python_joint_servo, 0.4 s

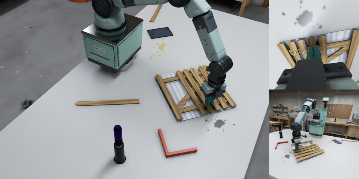R joints -3 64 -11 80 16 38 28, 563 -64 49, 0 0 -100, -67 -75 0, 5. Camera 680 -920 958, -36 59 -72, 85 52 0
arm.servo_j([-0.053, 1.114, -0.184, 1.402, 0.274, 0.659, 0.481])
arm.gripper.move(0.005)

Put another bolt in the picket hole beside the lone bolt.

arm.servo_j([-0.053, 1.120, -0.183, 1.400, 0.275, 0.658, 0.482])
